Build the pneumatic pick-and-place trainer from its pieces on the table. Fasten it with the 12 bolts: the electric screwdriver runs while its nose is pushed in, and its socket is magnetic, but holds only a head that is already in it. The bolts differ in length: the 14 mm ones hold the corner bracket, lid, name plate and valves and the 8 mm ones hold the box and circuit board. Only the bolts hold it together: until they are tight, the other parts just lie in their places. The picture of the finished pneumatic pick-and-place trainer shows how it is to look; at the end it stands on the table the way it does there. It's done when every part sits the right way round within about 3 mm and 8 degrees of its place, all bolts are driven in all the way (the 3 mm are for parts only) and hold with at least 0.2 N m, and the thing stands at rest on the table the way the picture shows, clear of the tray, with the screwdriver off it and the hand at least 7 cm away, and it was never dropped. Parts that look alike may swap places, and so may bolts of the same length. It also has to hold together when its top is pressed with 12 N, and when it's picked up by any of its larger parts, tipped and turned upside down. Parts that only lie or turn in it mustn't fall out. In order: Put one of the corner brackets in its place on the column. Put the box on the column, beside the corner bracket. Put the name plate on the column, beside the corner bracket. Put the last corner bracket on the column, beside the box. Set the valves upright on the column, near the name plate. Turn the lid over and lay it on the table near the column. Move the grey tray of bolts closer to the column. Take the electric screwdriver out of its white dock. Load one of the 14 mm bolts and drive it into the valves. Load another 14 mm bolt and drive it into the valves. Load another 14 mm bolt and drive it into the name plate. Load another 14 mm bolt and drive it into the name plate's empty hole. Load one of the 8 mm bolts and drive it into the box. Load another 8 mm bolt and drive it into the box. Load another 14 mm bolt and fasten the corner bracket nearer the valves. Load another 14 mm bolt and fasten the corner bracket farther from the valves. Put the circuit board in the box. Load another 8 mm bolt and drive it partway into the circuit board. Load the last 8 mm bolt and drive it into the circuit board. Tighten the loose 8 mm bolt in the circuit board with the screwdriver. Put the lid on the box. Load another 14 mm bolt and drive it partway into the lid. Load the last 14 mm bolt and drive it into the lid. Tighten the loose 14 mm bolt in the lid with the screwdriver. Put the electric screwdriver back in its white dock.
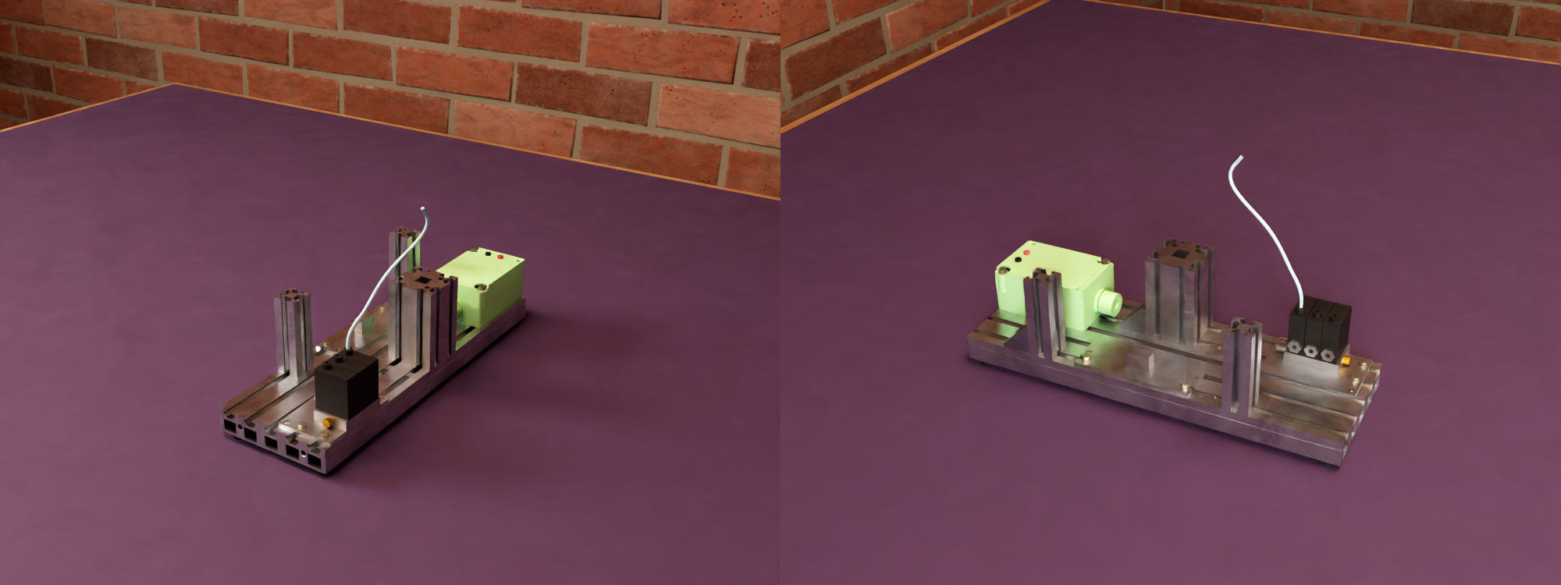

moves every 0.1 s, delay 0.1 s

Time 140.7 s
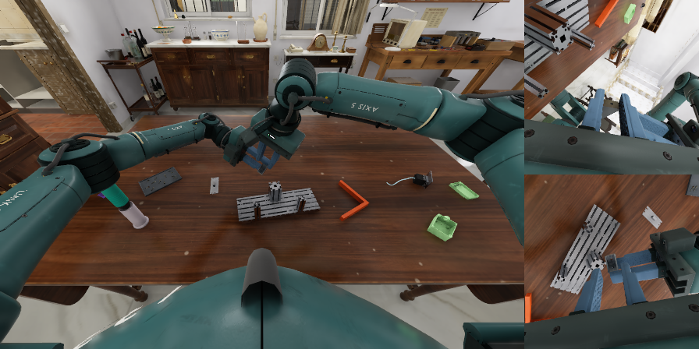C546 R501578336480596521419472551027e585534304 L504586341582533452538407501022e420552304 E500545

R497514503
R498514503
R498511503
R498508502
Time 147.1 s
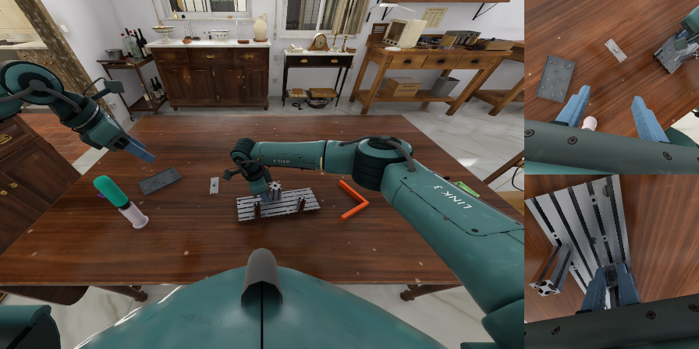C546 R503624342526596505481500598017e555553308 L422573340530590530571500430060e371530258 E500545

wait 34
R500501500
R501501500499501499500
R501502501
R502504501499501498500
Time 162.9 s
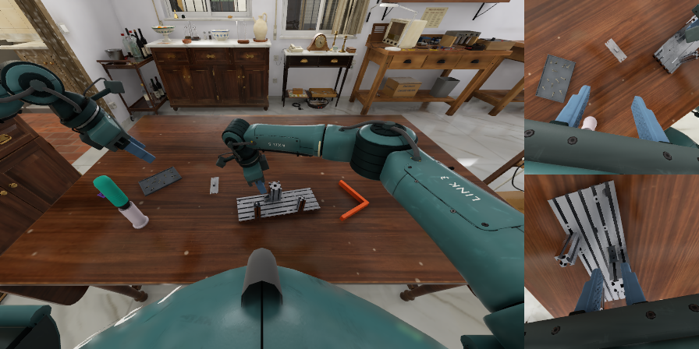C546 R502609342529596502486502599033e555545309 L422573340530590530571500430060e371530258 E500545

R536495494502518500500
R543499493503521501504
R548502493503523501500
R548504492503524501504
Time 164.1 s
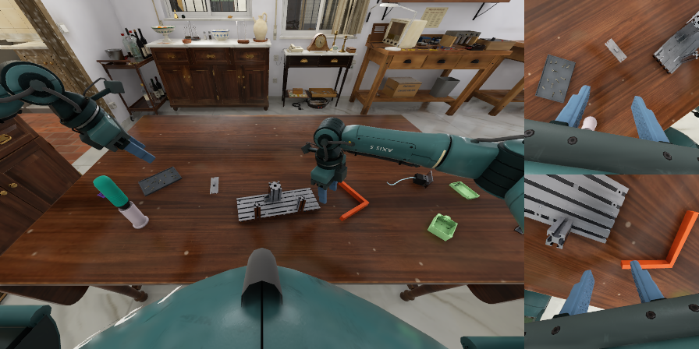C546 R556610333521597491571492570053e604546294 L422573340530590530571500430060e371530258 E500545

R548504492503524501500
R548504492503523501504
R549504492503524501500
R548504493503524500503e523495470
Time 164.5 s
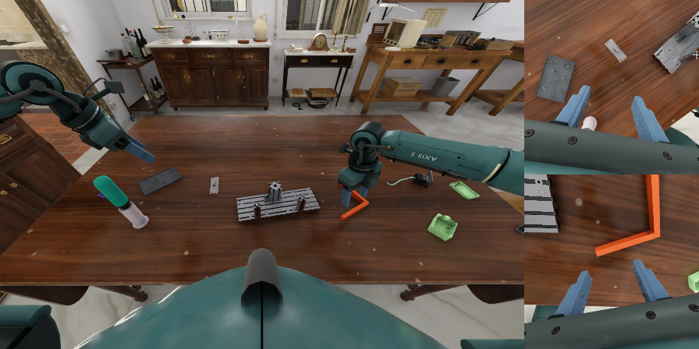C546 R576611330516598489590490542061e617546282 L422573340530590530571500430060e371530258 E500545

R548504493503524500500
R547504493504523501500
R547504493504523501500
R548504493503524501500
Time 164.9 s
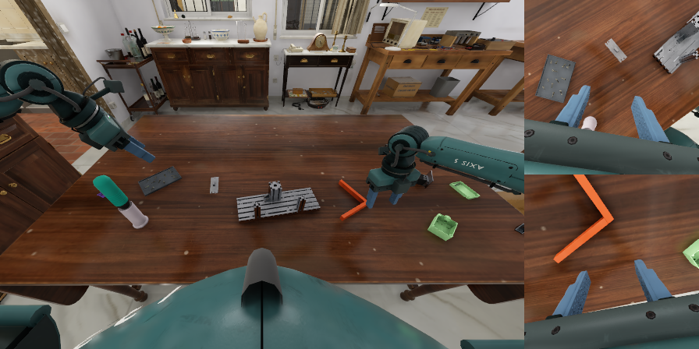C546 R598613326510599489599490504064e627544266 L422572340530590530571500430060e371530258 E500545

R548504494503524501500
R547504493503523500505
R548503493504523500500
R548502494504524501500
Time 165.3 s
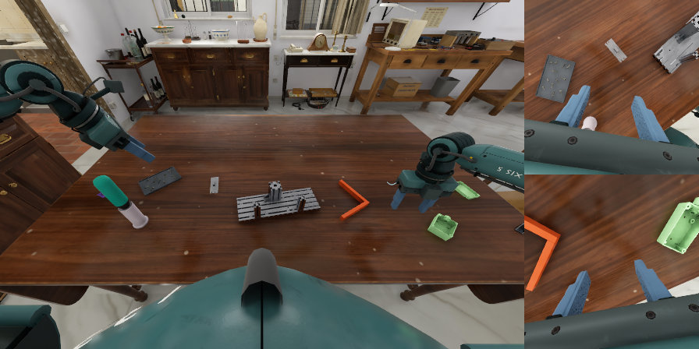C546 R616615324506599490596492473065e630543259 L422572340530590530571500430060e371530258 E500545

R548503494503524501497
R548505494503523500500
R546507494503522500500e502496493
R540509494503520500500
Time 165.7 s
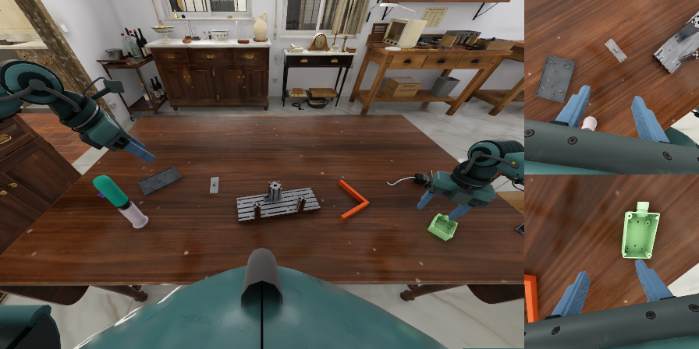C546 R639617321502600494579495439066e633543252 L422573340530590530571500430060e371530258 E500545

R531511495503515500500
R520515496502510500500
R511513498
R504510500
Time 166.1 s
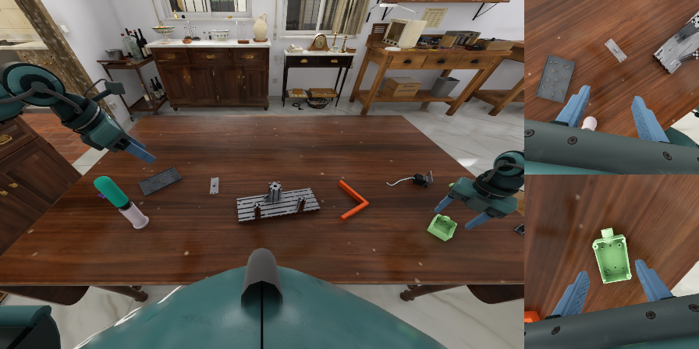C546 R650621319500600498565498424066e633544251 L422573340530590530571500430060e371530258 E500545

R500505500500500500500
R499502500
hold
hold
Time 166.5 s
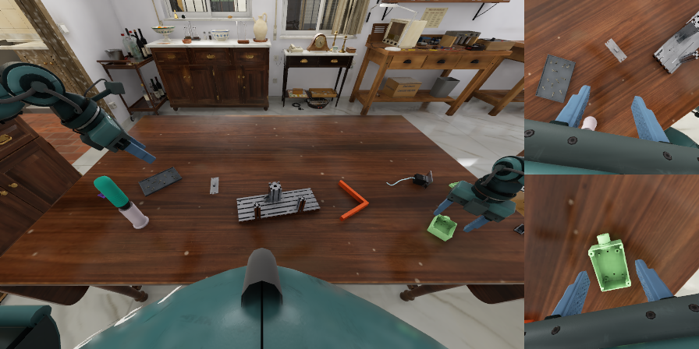C546 R650624319500600498564498424066e632544252 L422573340530590530571500430060e371530258 E500545

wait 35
R500500500500500500497
R500502500500500500507
R500504501500500500497
R500508501
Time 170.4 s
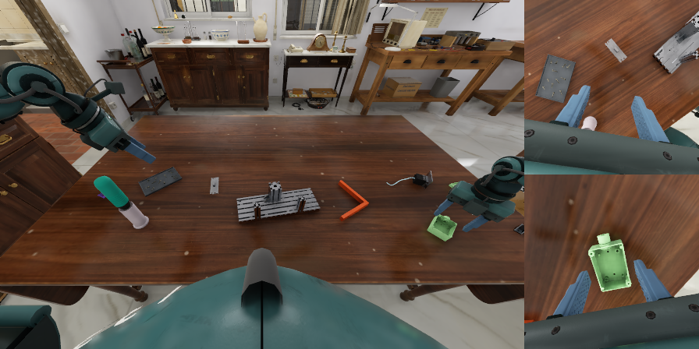C546 R650625319500600498564498424063e632544252 L422573340530590530571500430060e371530258 E500545

R500512501
R499514500
R499515500
R500513500
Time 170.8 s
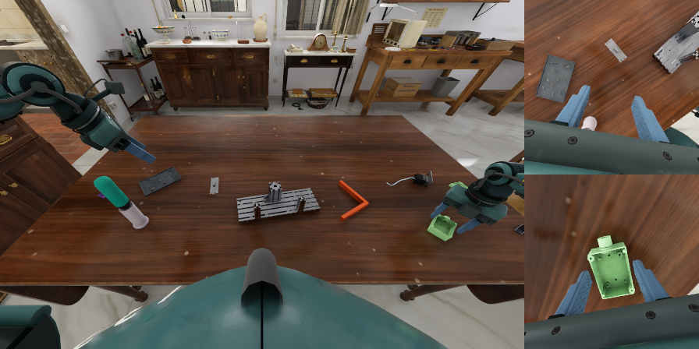C546 R650630319500600497564498424060e632546254 L422573340530590530571500430060e371530258 E500545

R500512500
R500508500
R500505499
R500502500
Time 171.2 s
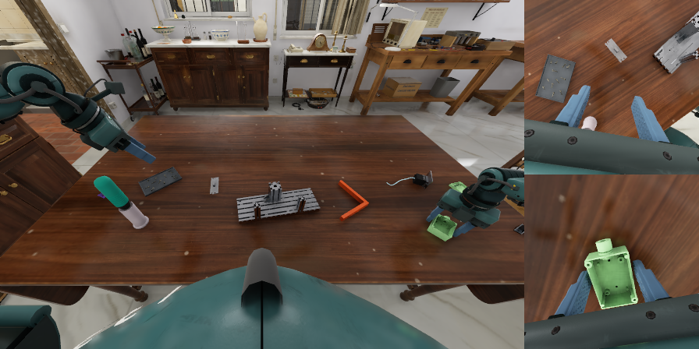C546 R650634319500600498564498424060e631548255 L422573340530590530571500430060e371530258 E500545

hold
hold
R500500500499501500460
R500500500499501500460
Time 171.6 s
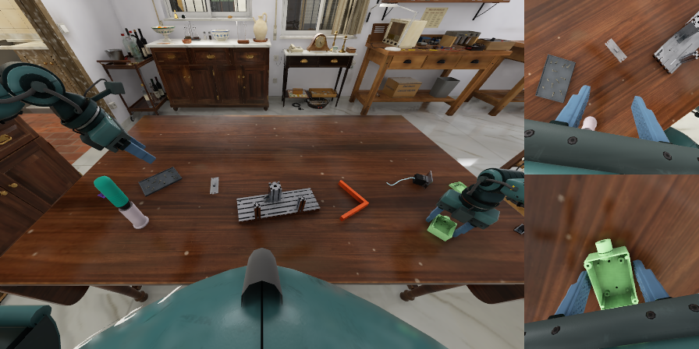C546 R650634319500600497564498423056e631548256 L422573340530590530571500430060e371530258 E500545

R500500500500500500460
R500500500500499500490
R500500500500500500490
R500500500500500500490
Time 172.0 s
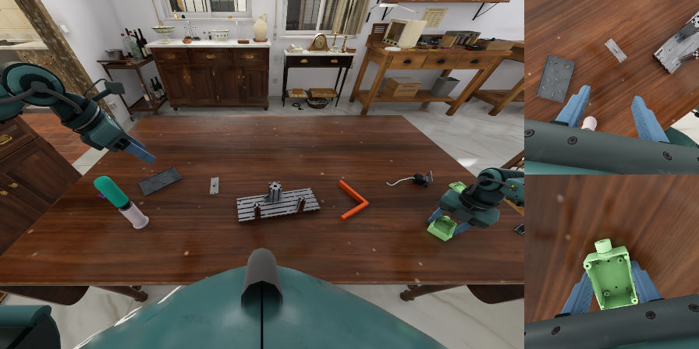C546 R650634319500600497564497423050e631548256 L422573340530590530571500430060e371530258 E500545

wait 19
R500498500
R500495500
R500490500
R500484500
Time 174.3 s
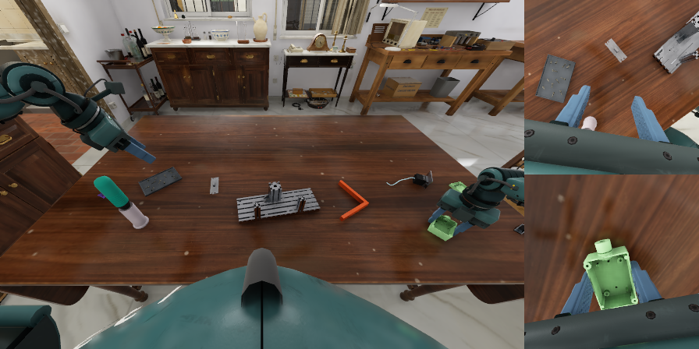C546 R650633319500600497564498423050e631548255 L422573340530590530571500430060e371530258 E500545

R496480500
R489478501500501500500
R479480502500502500500
R467485504500503500500
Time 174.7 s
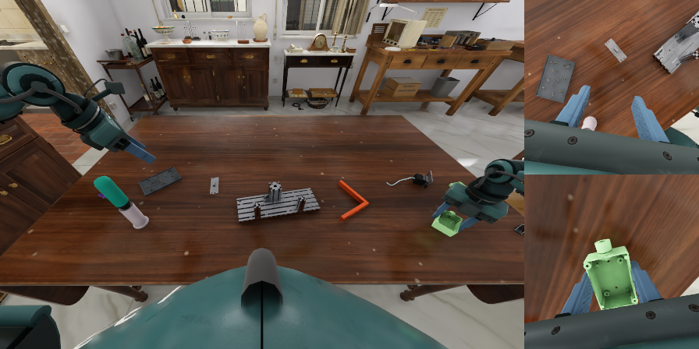C546 R648626319500600497564498423050e632545253 L422573340530590530571500430060e371530258 E500545

R457489506500504500500
R452491507500504500500
R450491507500504501500
R449492506500504501500
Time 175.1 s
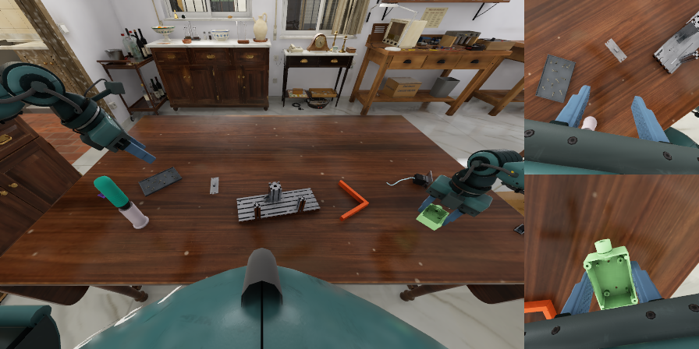C546 R629620322501600498559498419050e633544252 L422573340530590530571500430060e371530258 E500545

R448492507500504500500
R448492507500504500500e495499516
R449491507500504501500
R448491507500504501500
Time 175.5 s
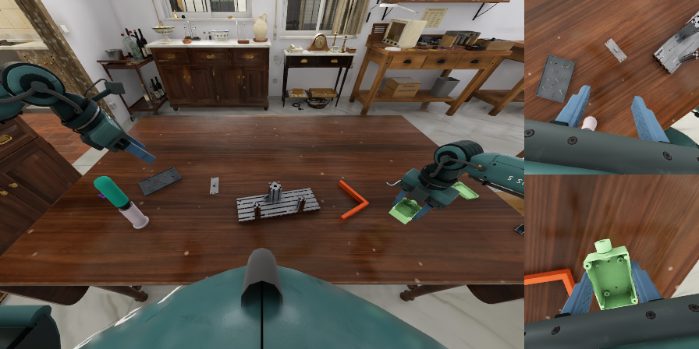C546 R611617324501600498555498416050e631544256 L422573340530590530571500430060e371530258 E500545

R449492506500503500500
R449491507501503500500
R451491507501503500500
R450491507500504500500e484500529
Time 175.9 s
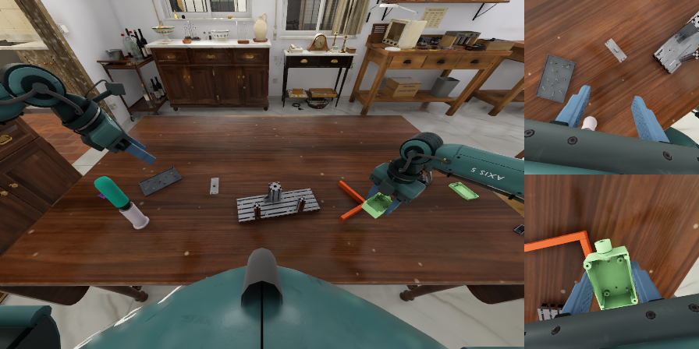C546 R586613327500600499550499413050e626546268 L422574340530590530571500430060e371530258 E500545

R451492507500504500500
R451491507500503501500
R450491507500503501500
R450490506500504500500
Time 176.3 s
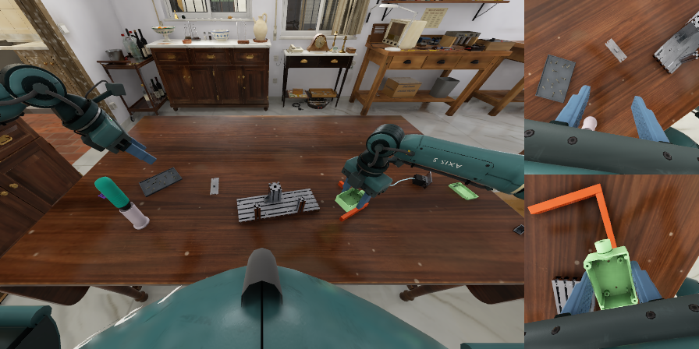C546 R566610330500600499546499411050e617547281 L422574340530590530571500430060e371531258 E500545

R449491506500504500500e471498531
R449491506501504500500 Le500504500
R448492506501504500500
R449493506500504500500
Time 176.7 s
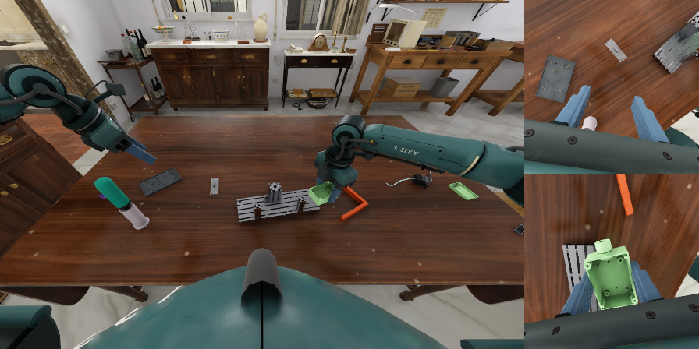C546 R544605333500600500540500408050e604546294 L422573340530591530571500430060e371531258 E500545

R449492507500504501500e461496525
R447494507500504501500
R448495507501505500500
R448496507501505500500
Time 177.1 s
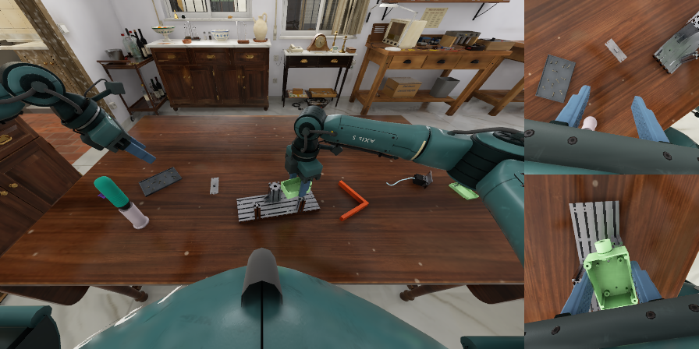C546 R522603336500600499534499406050e586546304 L422573340530590530571500430060e371531258 E500545

R449497507501506500500
R450501506501506500500
R454507506501507500500
R460514506501508501500
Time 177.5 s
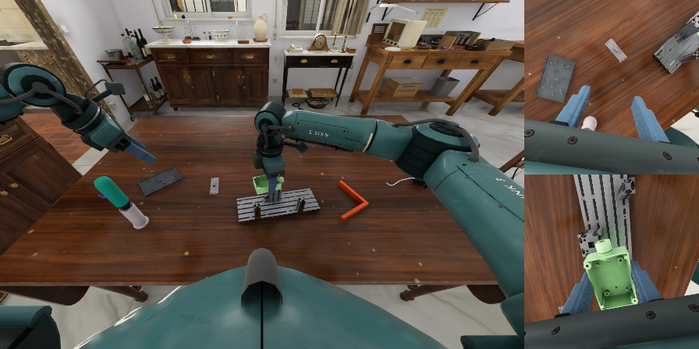C546 R501602338500600500526500403050e567546309 L422574340530591530571500430060e371531258 E500545

R471521504501507501500
R482528502501505500500
R491531501501503500500
R497530501
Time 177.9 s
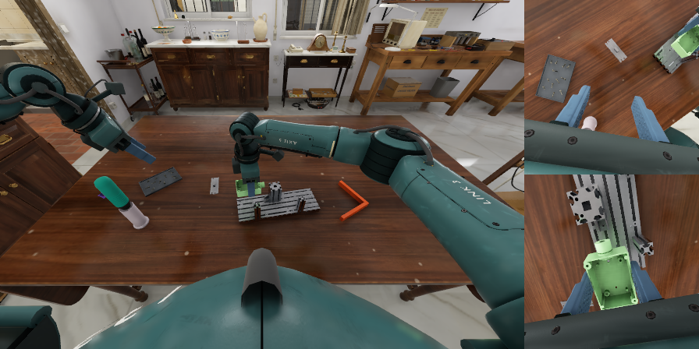C546 R490612340500600501517501401050e557552308 L422573340530590530571500430060e371531258 E500545

R500527501
R501524501
R500519500
R500513499
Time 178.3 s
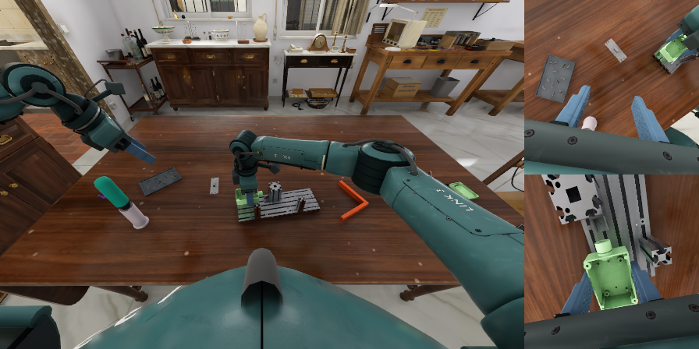C546 R489623340500600501516501401050e556557307 L422573340530590530571500430060e371531258 E500545

R500507500
hold
R500500500
hold
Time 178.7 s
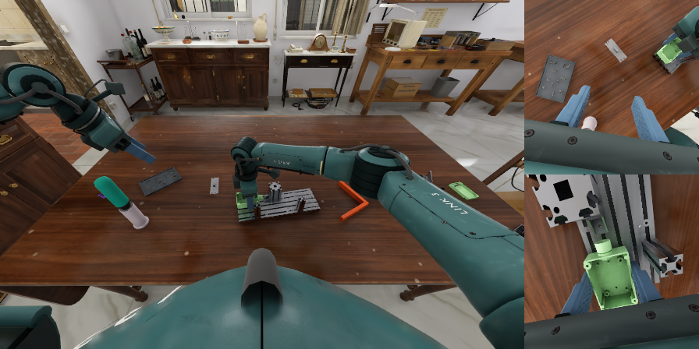C546 R489626340500600501517501401050e555558307 L422573340530590530571500430060e371531258 E500545

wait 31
R500501500499500500500
R499504499
R499505499499501500500
R499505500
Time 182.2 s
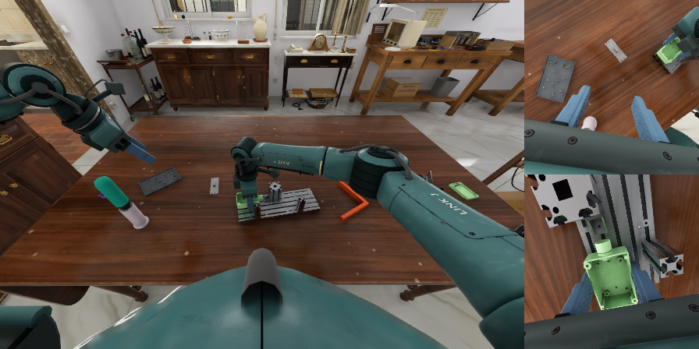C546 R489626340500600500516500401050e555558307 L422573340530590530571500430060e371531258 E500545

R500504500
R500503500
R500502500
R500502500
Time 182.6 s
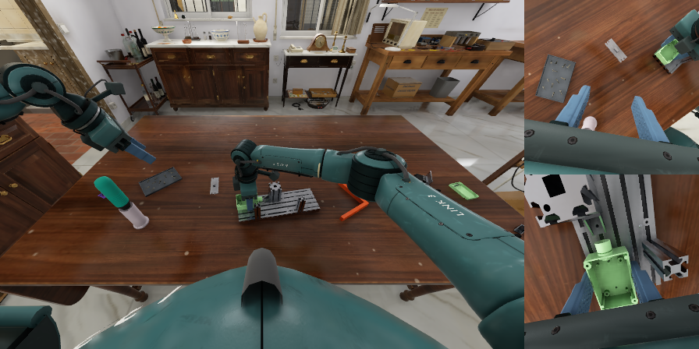C546 R489628340500600500516500401050e554559306 L422573340530590530571500430060e371531258 E500545

hold
R500501500
R500501500
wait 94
R500501500500500500515
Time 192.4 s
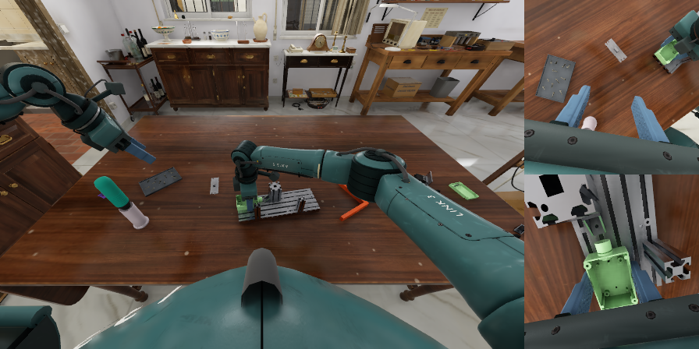C546 R489629340500600500516500401050e554559306 L422573340530590530571500430060e371531258 E500545

R500501500500500500510
hold
hold
R500499500 L500501500500500500503
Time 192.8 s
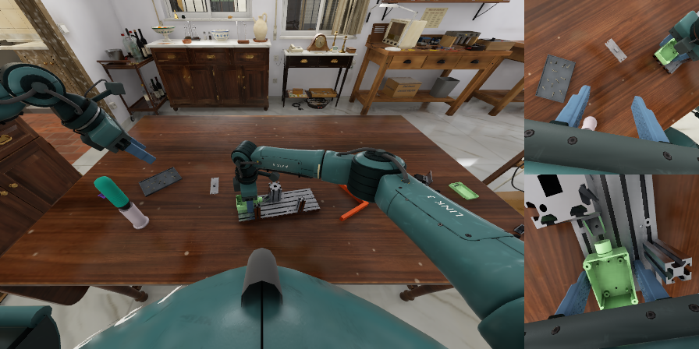C546 R489629340500600500516500401060e554559306 L422573340530590530571500430060e371531258 E500545

R500498500 L502505502499498500500
R500495500 L505510505497495501489
R500491500 L511518510495490501500
R501486501 L515525514494486502479
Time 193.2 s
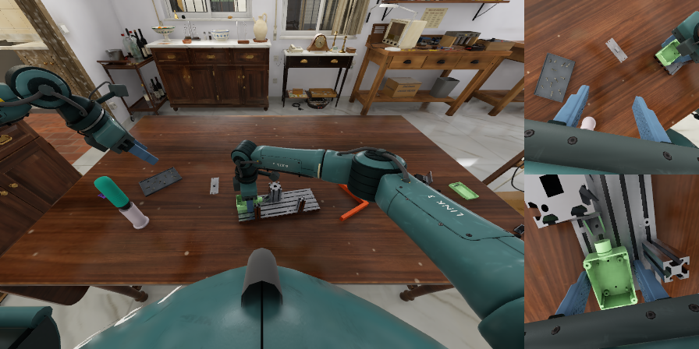C546 R489628340500600500516500401060e555559307 L423575341529591529573499432062e371530260 E500545

R501480501 L518532518492483503500
R500476501 L520535520491481503488
R499475500 L522537520491480503500
R500475500 L521536519491480503492
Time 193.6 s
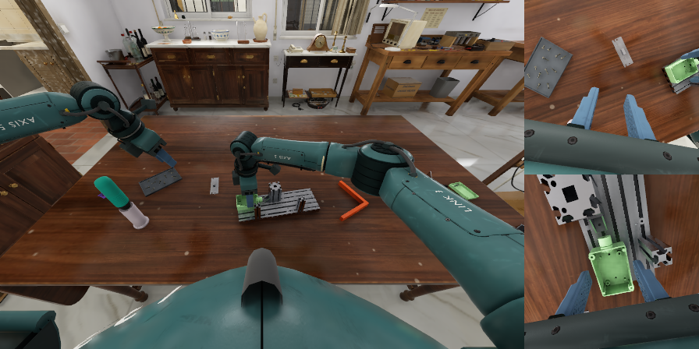C546 R489619340500600500516500401060e556554308 L432590349518596523589494455032e381531277 E500545

R502474500500499500500 L522537519491480503500
R506474500501496499500 L522537520491480503497
R514478500502490499500 L522536520491480503500
R523480501503484499500 L521536519491480503500
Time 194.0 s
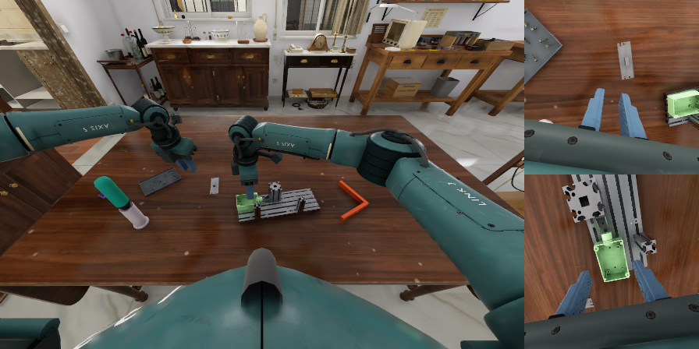C546 R491608340500600501520501402060e560548309 L441605357508599514598494483022e396535293 E500545

R533482502505478498500 L521537517492482503500
R540483502506473498500 L519536515493484503500
R543484501507471498500 L514532512495488502500
R545484501507470498500 L510527508497492501500
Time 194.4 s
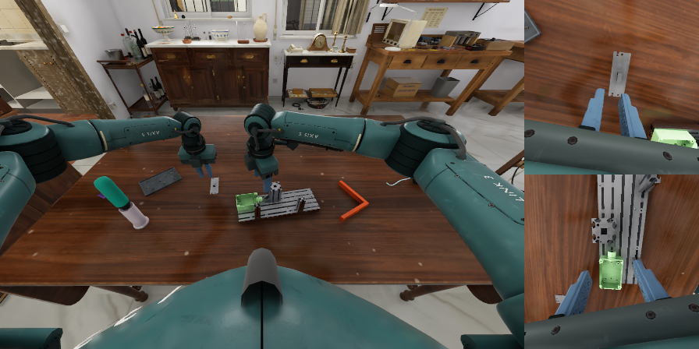C546 R505601341501600510551508415060e577543307 L449621364502600503600498509022e413544303 E500545

R544485501507470497500 L505518504499496501500
R544485500507469497500 L502511502
R544484500507469497500 L500505501
R544484500507470498500
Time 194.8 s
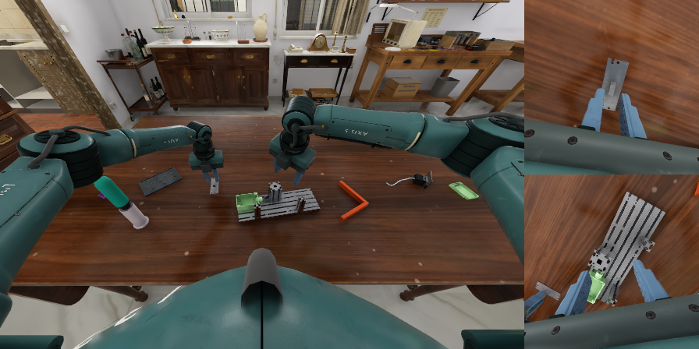C546 R524594341498598520583513446060e596539299 L451628366501600501599499514022e417548304 E500545

R544484500507470498500
R544483500507469497500e542491467
R543483500507469497500
R543484500507469498500
